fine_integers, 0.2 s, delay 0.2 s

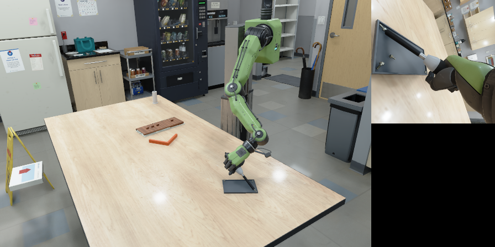R 176 -650 34, -53 -5 -85, -12 -98 14, 0, tips 35 64 102, 20 38 67, 6 37 67, -10 35 60. Base. Camera 724 -1663 778, -56 72 -40, 80 60 -4
17647,-65039,3365,29202,-2356,-8253,0,3472,6449,10207,1992,3799,6712,595,3722,6660,-975,3502,6001,0,0,0

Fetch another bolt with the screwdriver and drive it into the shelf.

18073,-65195,3488,29275,-2274,-8225,0,3471,6519,10146,2012,4489,5804,494,4722,5960,-1066,4495,5390,1,0,0
